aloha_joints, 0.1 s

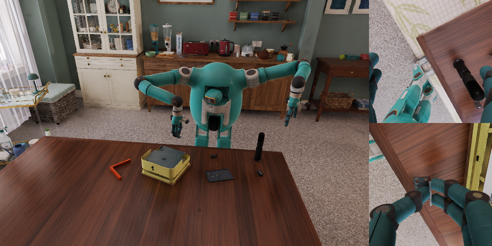R joints 71 75 -70 125 -96 80 -93, 362 -242 134, -1 1 -100, 93 -37 -1, 0, tips 0 -8 145, 12 7 146, -12 7 147. L joints 78 111 -68 118 -73 84 -4, 332 441 271, 0 0 -100, 87 -50 0, 126, tips 0 75 145, 12 -74 147, -12 -74 147. Torso joints 481. Base. Camera 1716 -66 922, -89 -9 -46, -10 99 1
[1.366, 1.938, -1.192, 2.052, -1.270, 1.458, -0.071, 1.00, 0.000, 0.075, 0.145, 0.012, -0.074, 0.147, -0.012, -0.074, 0.147, 1.243, 1.303, -1.215, 2.174, -1.669, 1.394, -1.615, 0.00, 0.000, -0.008, 0.145, 0.012, 0.007, 0.146, -0.012, 0.007, 0.147, 0.481, 0.000, 0.000, 0.000]

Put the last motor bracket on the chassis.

[1.366, 1.938, -1.192, 2.052, -1.270, 1.457, -0.072, 1.00, 0.000, 0.075, 0.145, 0.012, -0.074, 0.147, -0.012, -0.074, 0.147, 1.256, 1.289, -1.191, 2.149, -1.648, 1.418, -1.357, 0.00, 0.000, -0.001, 0.141, 0.012, 0.001, 0.144, -0.012, 0.000, 0.144, 0.481, 0.000, 0.000, 0.000]
